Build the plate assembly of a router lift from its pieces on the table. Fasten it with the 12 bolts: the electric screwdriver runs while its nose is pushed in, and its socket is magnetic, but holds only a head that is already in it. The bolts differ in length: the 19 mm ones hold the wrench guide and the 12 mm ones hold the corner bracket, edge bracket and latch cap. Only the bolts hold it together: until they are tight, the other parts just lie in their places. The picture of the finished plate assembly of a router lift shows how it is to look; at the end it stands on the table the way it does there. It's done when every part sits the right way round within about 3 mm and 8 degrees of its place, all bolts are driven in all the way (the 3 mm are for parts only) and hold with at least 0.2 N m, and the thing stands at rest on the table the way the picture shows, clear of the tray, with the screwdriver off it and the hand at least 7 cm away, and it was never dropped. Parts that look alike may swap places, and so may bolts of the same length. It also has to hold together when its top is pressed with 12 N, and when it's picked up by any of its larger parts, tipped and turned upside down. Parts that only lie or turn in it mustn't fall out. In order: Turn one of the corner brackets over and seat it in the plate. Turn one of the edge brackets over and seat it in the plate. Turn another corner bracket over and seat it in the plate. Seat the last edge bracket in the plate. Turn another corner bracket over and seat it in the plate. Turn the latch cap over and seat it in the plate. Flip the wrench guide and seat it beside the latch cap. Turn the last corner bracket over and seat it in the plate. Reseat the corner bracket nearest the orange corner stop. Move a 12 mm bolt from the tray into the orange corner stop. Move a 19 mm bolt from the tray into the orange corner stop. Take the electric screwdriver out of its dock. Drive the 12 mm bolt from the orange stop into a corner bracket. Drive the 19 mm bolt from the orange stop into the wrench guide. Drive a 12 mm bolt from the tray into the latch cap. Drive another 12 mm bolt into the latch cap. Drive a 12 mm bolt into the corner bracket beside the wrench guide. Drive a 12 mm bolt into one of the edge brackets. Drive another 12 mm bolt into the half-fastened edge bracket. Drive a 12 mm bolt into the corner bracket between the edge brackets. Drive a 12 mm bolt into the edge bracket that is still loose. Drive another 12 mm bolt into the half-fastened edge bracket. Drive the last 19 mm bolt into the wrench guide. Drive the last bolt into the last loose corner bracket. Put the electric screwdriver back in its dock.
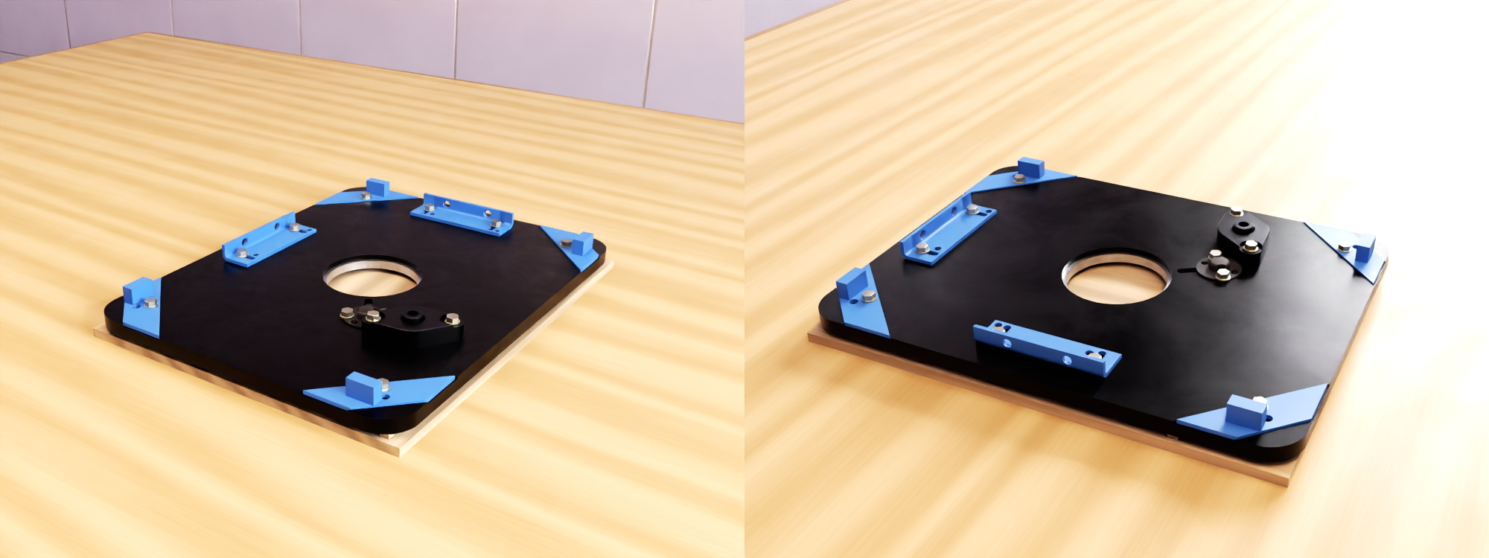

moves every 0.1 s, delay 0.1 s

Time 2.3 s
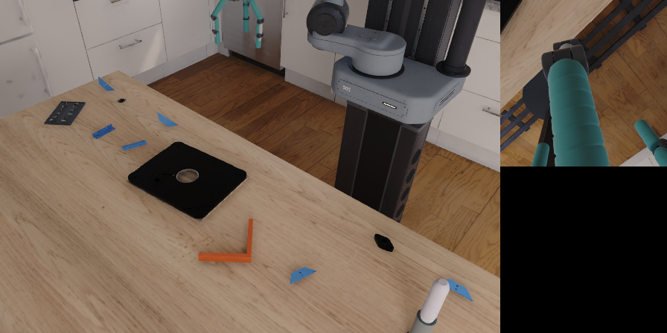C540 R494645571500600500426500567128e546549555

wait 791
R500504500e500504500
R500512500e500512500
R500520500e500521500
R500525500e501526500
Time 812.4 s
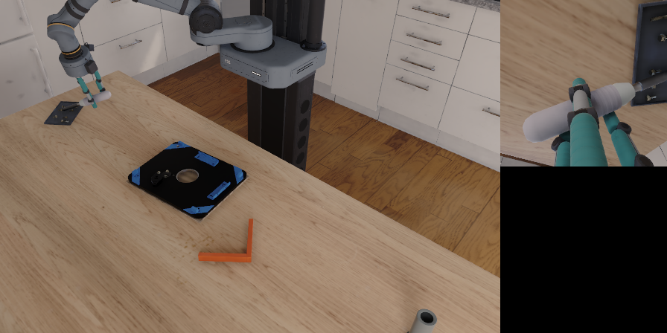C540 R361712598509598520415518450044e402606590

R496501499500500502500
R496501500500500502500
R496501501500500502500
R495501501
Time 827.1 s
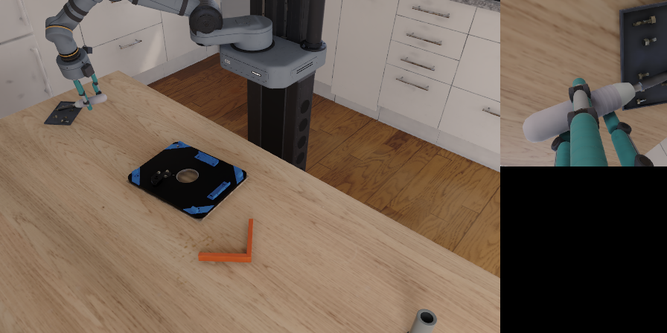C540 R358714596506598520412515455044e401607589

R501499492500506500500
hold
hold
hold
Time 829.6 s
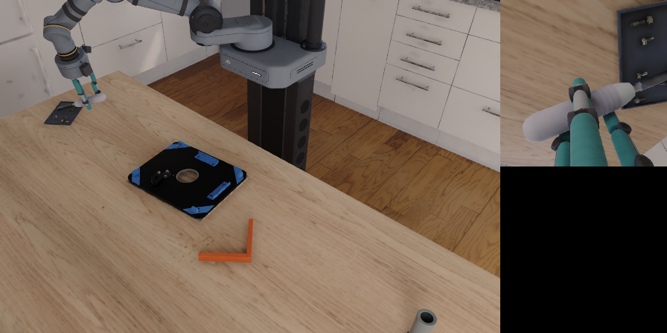C540 R357713596506598520412515456044e401609589

hold
hold
hold
hold
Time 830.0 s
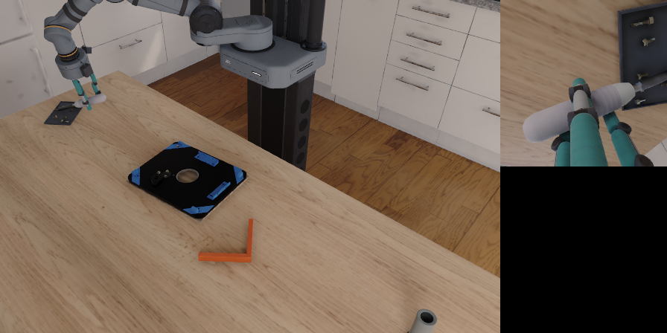C540 R357713596506598520411515456044e400609589

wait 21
R497501500
R495503501
R494503501
R494503501
hold
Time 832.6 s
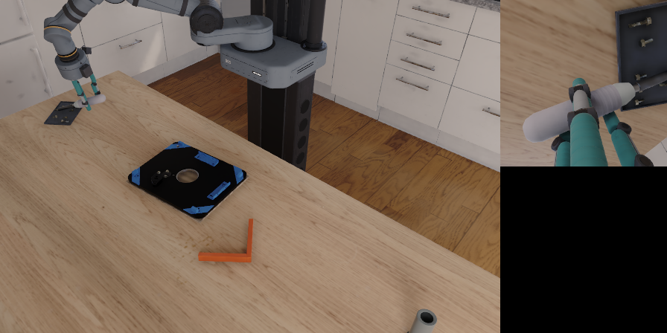C540 R356714596506598520411514456044e400610589

hold
R499502500
R500501500
R501500500
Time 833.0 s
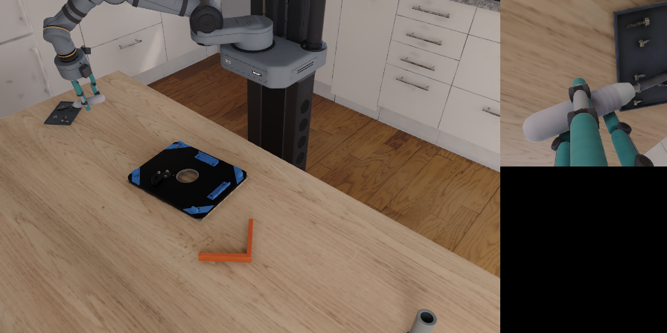C540 R356714596505598520411514456044e400609589

R501499500
R500499500
hold
hold
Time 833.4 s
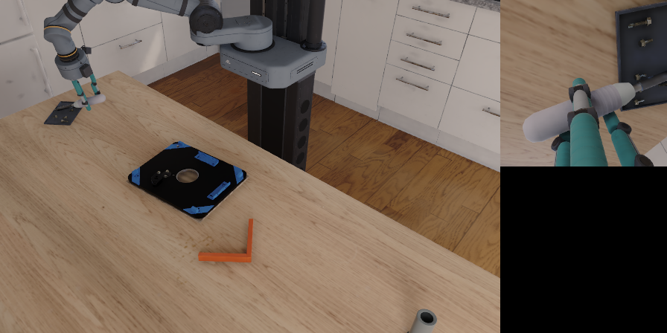C540 R356714596506598520411515456044e400609589

hold
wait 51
R501499500
R502497500
R504493498499501500500
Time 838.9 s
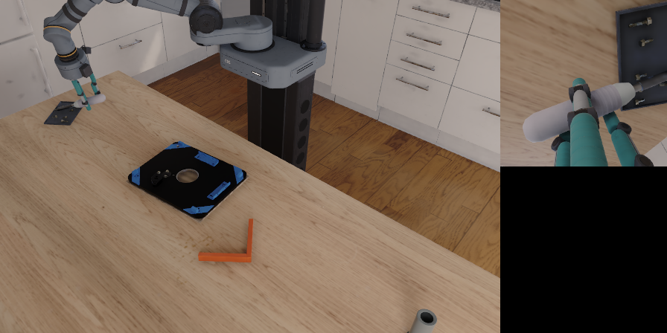C540 R356714596506598520411515456044e400609589

R506488496
R510483491497503499500
R513479483493505499500
R519480474489508498500
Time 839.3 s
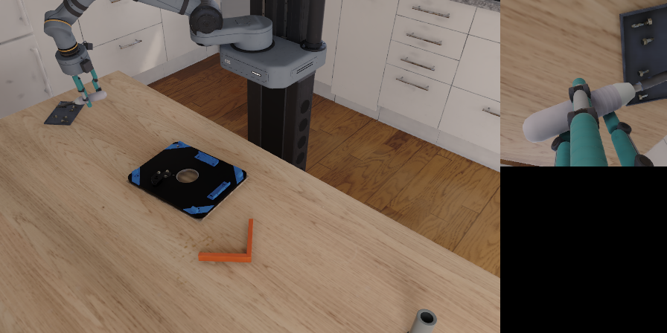C540 R359708593507598516410513458044e403605589

R524483466487511497500
R526486460485514495500
R528487457484515494500
R529487456483514493500
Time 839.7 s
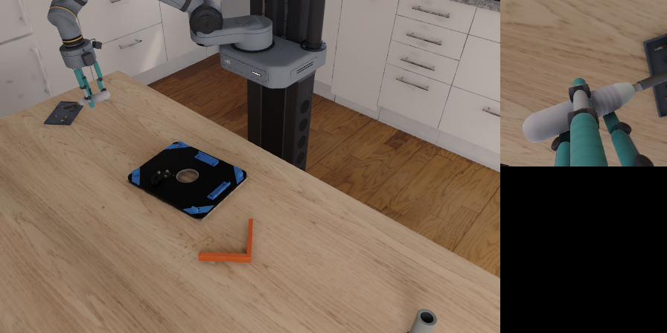C540 R371701575513599492404511474044e409594590

R531486454483514492500
R531486454484514490500
R529487454484514489500
R528487455485514488500
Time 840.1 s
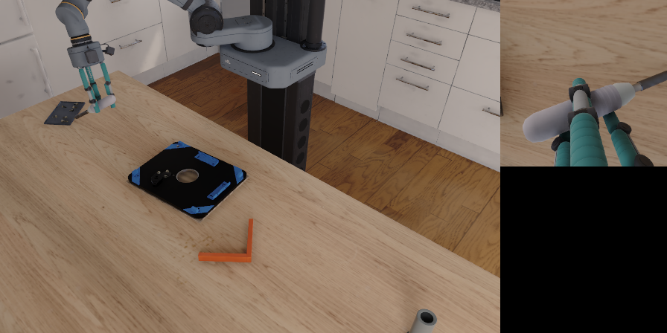C540 R382696558520593469402518489044e412591590

R528485457485513486500
R528484457485512485500
R528484457485511485500
R528484456486511484500
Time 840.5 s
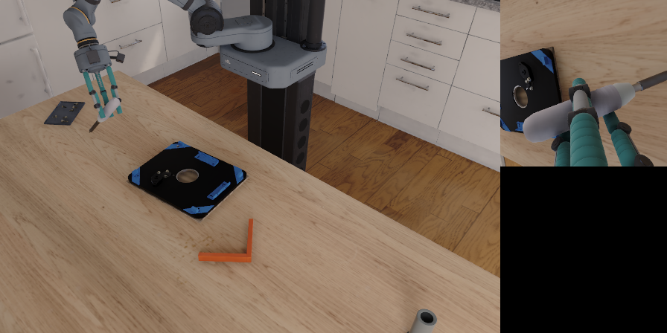C540 R395689537530576442408538502044e413590587

R527484455487510482500
R528485455487509481500
R529486457488508481500
R529486458488507480500
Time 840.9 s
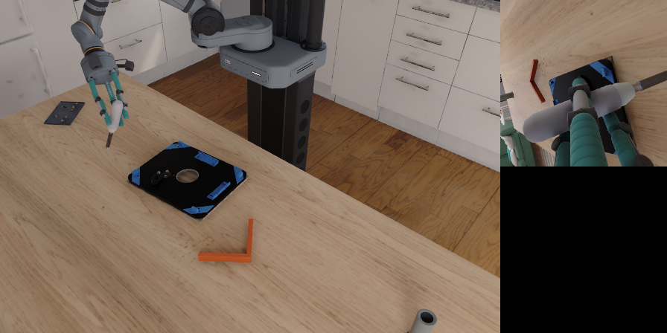C540 R407683518538555426422562505044e412594582

R528485459489506480500
R524490465491505482500
R520496472492503486500
R514501482494502490500
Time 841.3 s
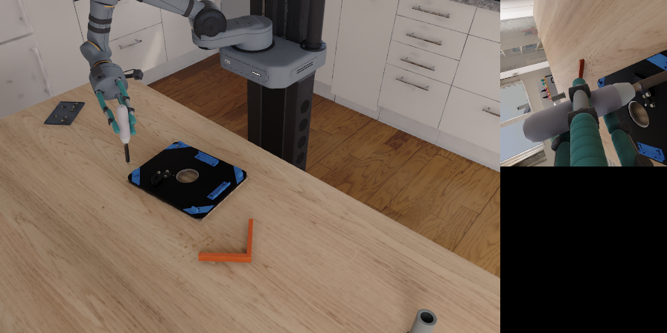C540 R416679504544535417438579501044e410599575

R509504490497501494500
R503505495
R501505498
R500503500500500500500
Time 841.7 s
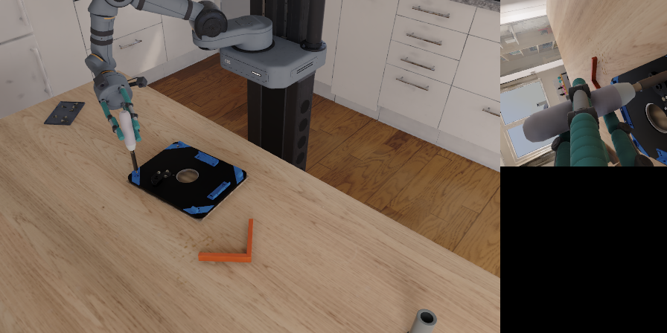C540 R419681500545528415444583498044e408606571

hold
hold
hold
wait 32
R501501500
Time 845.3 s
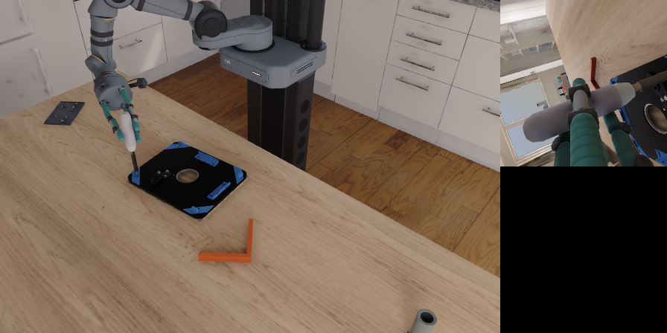C540 R419682500545528415444583498044e407606571

R501502500
R501502500
R500502500
hold
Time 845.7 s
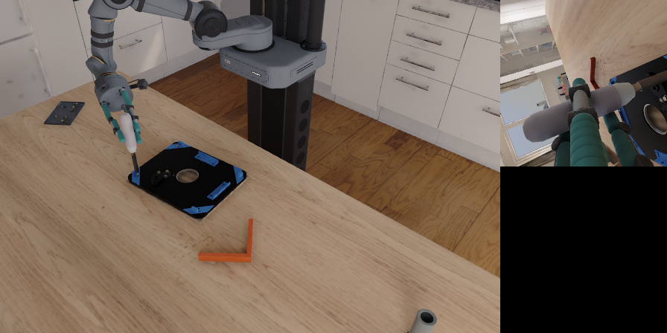C540 R420683500545528415444583498044e407607570

R500501500
R500501500
R501501500
R500501500
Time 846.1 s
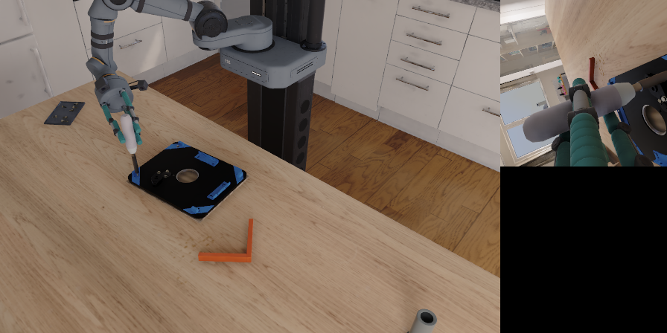C540 R420683500545528415444583498044e407607570

R500502500
R500502500
R500502500
R500502500
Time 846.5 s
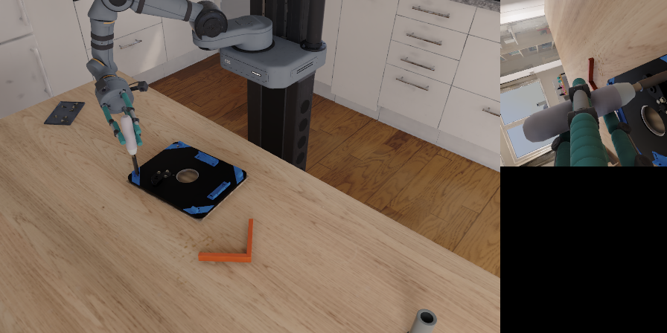C540 R420685500545528415444583498044e406608570

R500502500
R500502500
R500502500
R500499500
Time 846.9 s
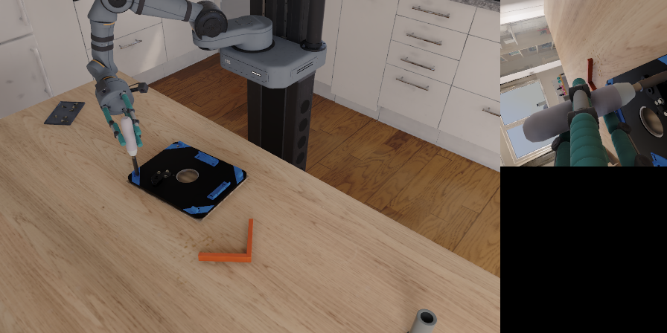C540 R420685500545528415444583498044e406609570

hold
hold
hold
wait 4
R500502501
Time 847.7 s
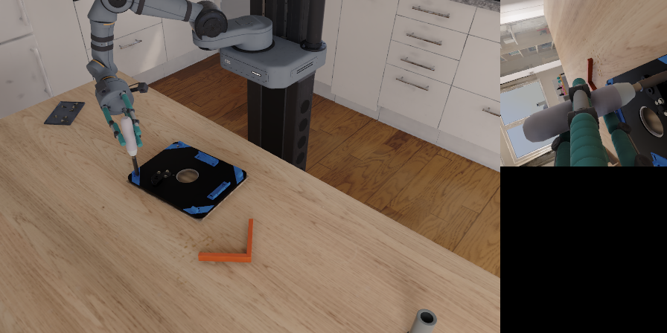C540 R420685500545528415444583498044e406609570

R500504501
R501506501
R500506500
hold
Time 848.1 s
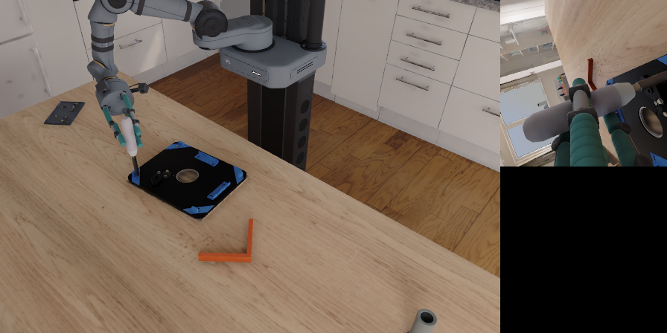C540 R420686500545528415444583498044e406610570

R501504500
R501505500
hold
R500506500
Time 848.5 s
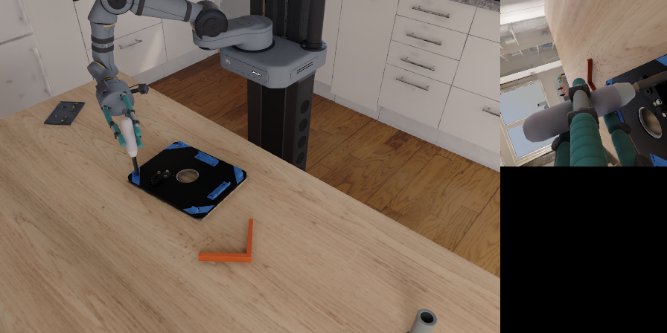C540 R420686500545528415444583498044e406610570

hold
hold
hold
R501506500
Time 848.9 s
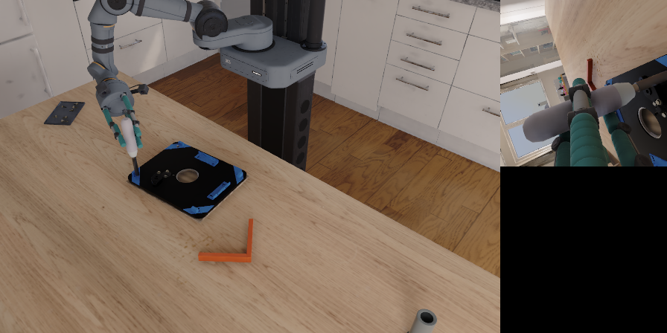C540 R420687500545527415445583498044e405611570

hold
hold
hold
R501506499
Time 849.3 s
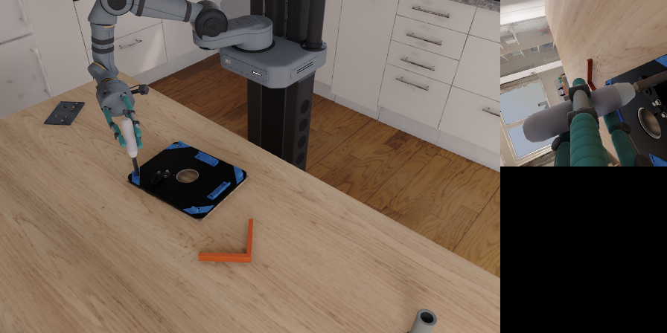C540 R420687500545527415444583497044e405611570

hold
R501506500
hold
hold
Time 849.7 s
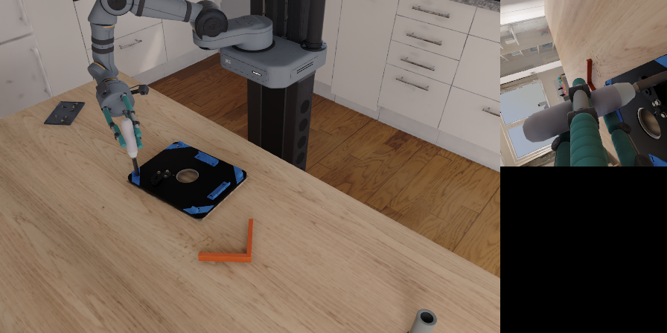C540 R420687500545527415444583497044e405611570

hold
R501506499
hold
R501506500
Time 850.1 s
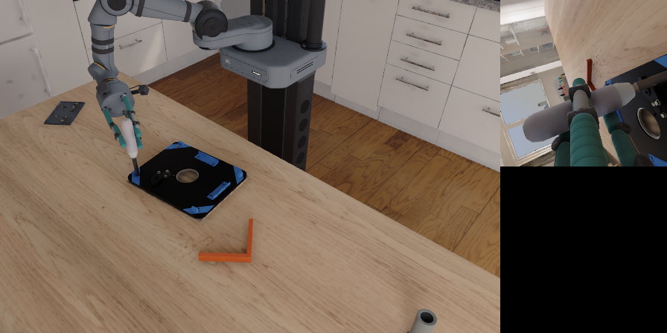C540 R420687500545527415444583498044e405611570

hold
hold
hold
R501506499
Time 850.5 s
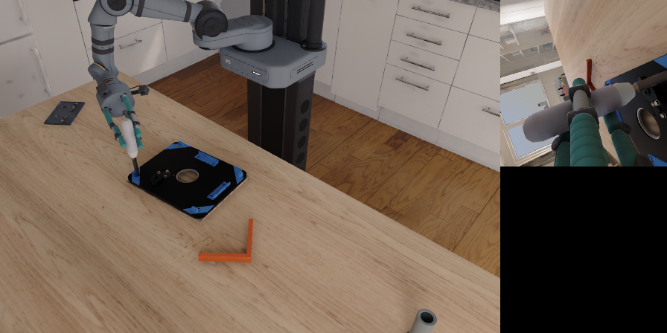C540 R420687500545527415444583497044e405612570

hold
R501506500
hold
hold
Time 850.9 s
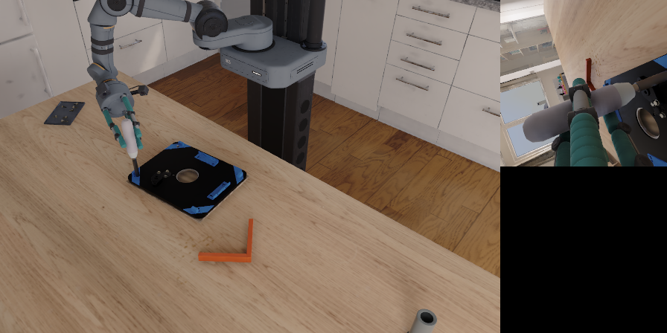C540 R420687500545527415444583497044e405612570

hold
hold
hold
hold
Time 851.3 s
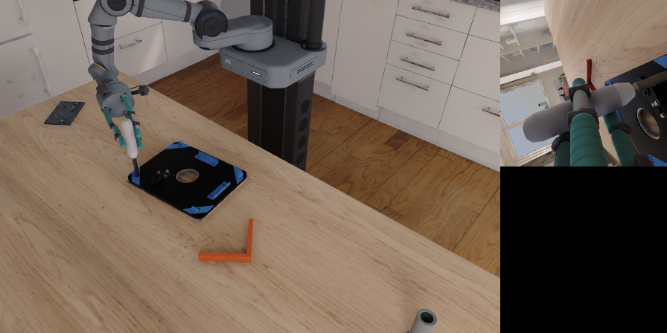C540 R420687500545527415444583497044e405612570

hold
Re504504496
hold
hold
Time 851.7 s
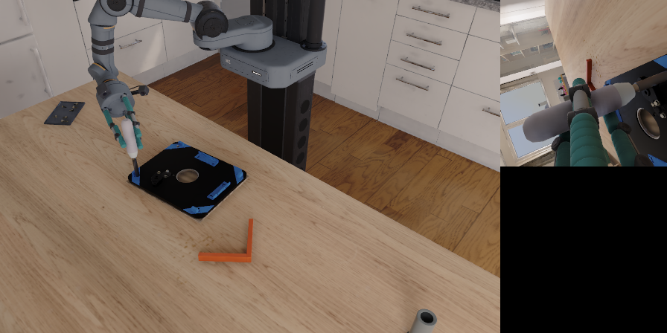C540 R420687500545527415445583498044e406612569

R501507500
hold
hold
hold
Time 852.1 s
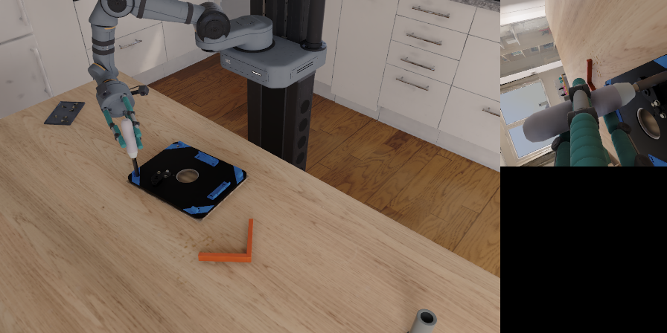C540 R420687500545527415445583497044e406612569

hold
hold
hold
hold
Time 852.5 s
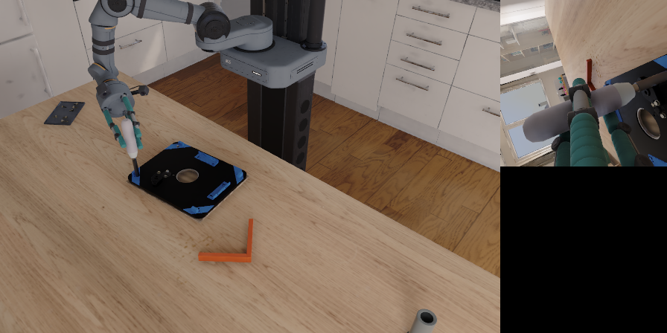C540 R420687500545527415445583497044e406612569

hold
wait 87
R501506500
R501504500
R501500500
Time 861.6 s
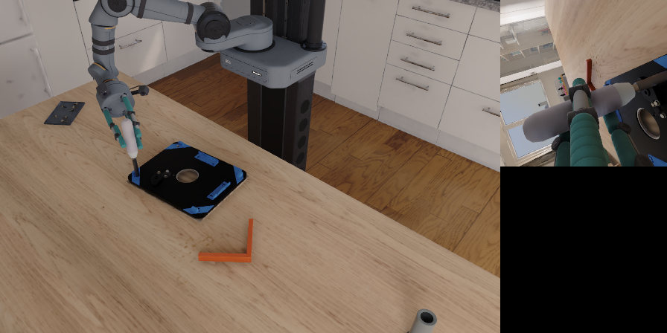C540 R420687500545527415444583497044e406612569

R501495501
R499487503501499502500
R496478507502499503500
R492469514504499507500
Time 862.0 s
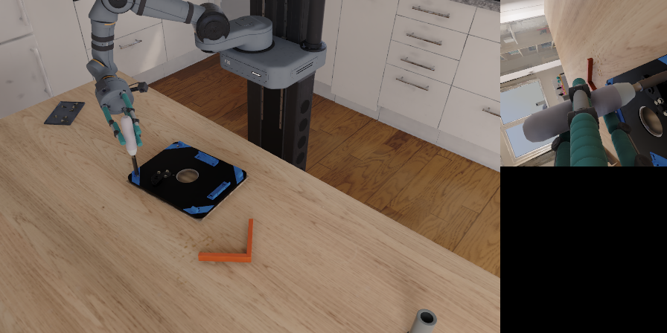C540 R419682501545530416443582498044e409606570

R489464519505498510500
R485464524506496512500
R482468529507494515500
R478476534508493517500
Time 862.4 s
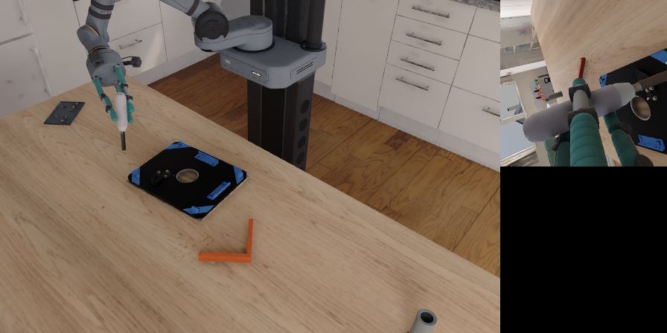C540 R414669510542544421431572503044e417592576

R475483539510492519500
R472491541511489520500
R469497543512487520500
R467501545514486519500
